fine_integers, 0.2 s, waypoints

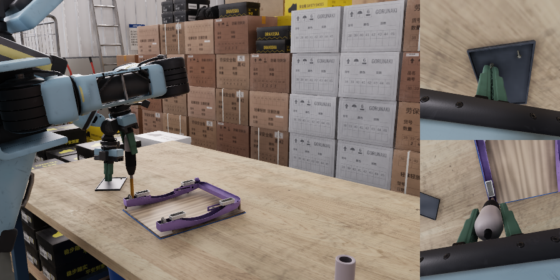R 450 11 207, 20 -3 -98, -16 -99 0, 35. L 537 334 16, -14 -7 -99, 42 -91 0, 2. Base. Camera -234 -1089 514, 67 71 -22, 72 -69 -2
45002,1091,20749,31031,-2475,3197,3538,53685,33401,1641,30242,6678,-2405,162,0,0,0

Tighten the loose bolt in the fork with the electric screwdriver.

45042,1077,20746,31001,-2468,3214,0,53612,33367,1446,30230,6667,-2474,50,-6,0,1
